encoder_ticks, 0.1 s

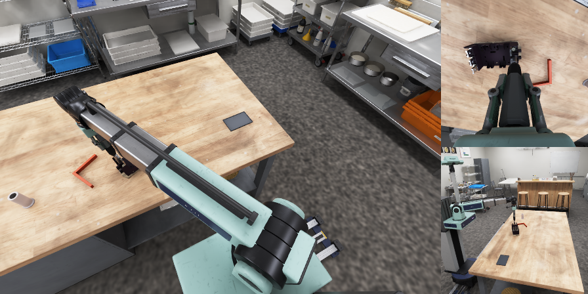R joints -29 94 122 122 0 -94 7, 664 335 229, -1 0 -100, -36 93 0, 29. Torso joints 680. Base. Camera 19 138 899, 52 -25 -82, -44 -90 0
1721,3114,122,122,2051,979,2133,29,680,0,0,2048

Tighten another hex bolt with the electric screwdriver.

1722,3111,122,122,2055,979,2132,0,680,0,0,2048
